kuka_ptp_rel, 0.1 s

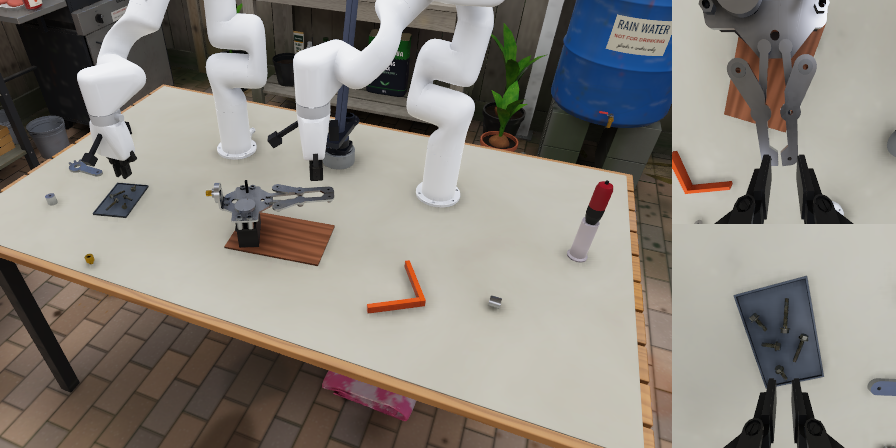R joints 15 -7 -42 149 -8 37 -21, 386 -494 88, 0 0 -100, 0 -100 0, 15. L joints 16 -17 27 138 9 58 152, 329 69 193, -2 1 -100, -91 -42 1, 26. Camera 1286 499 881, -72 -28 -64, -37 93 0

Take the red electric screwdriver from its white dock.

L: PTP_REL {A1 -0.43, A2 -1.05, A3 -2.64, A4 0.12, A5 -0.86, A6 1.69, A7 -7.52}
L: GRIP(62.5)
